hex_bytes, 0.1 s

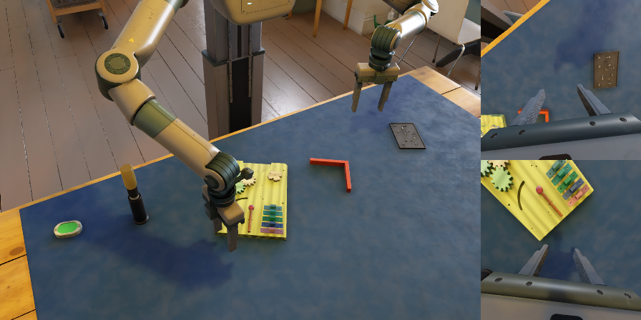R -46 903 630, 1 100 0, 56 0 -83, 66. L 443 828 1124, 0 100 0, 100 0 5, 82. Base. Camera 1736, 0 69 72, 100 0 0

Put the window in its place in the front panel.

71D8108038008089677C88008008008008008005B3800800800
